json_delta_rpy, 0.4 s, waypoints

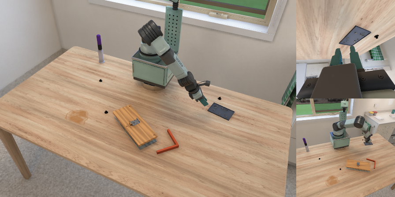R 179 419 125, -31 52 -79, -87 -50 1, 24. Camera 1369 608 1160, -68 -32 -66, -44 90 1

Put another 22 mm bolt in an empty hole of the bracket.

{"arm": {"position": {"x": -107.7, "y": 107.4, "z": -61.8}, "rotation": {"roll": 14.5, "pitch": 7.8, "yaw": -4.1}}}
